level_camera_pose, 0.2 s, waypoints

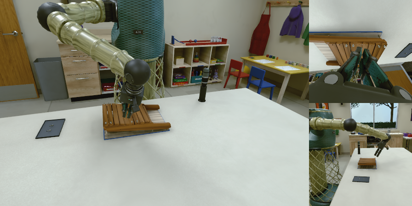R -106 384 690, -23 87 44, -97 -24 -5, 6. Base. Camera 517, 1 45 89, 100 -2 0
R473596422477587544403476495006 B500500500

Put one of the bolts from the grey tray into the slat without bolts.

R485599420485586548402494481000
